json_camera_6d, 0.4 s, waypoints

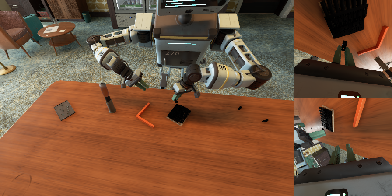R -9 -65 864, 73 54 41, -66 40 64, 20. L 173 1 838, -28 60 75, -87 17 -46, 12. Base. Camera 717, -5 -67 -74
{"right": {"position": [-0.009, -0.065, 0.864], "rotation": [-0.174, 0.739, -0.651, -0.657, 0.405, 0.636], "gripper": 0.020}, "left": {"position": [0.173, 0.001, 0.838], "rotation": [0.406, 0.783, -0.472, -0.870, 0.171, -0.463], "gripper": 0.012}, "base": [0.000, 0.000, 0.000]}

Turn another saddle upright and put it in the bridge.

{"right": {"position": [-0.014, -0.065, 0.865], "rotation": [-0.173, 0.740, -0.650, -0.660, 0.404, 0.634], "gripper": 0.020}, "left": {"position": [0.150, 0.036, 0.829], "rotation": [0.773, 0.456, -0.440, -0.633, 0.589, -0.502], "gripper": 0.010}, "base": [0.000, 0.000, 0.000]}
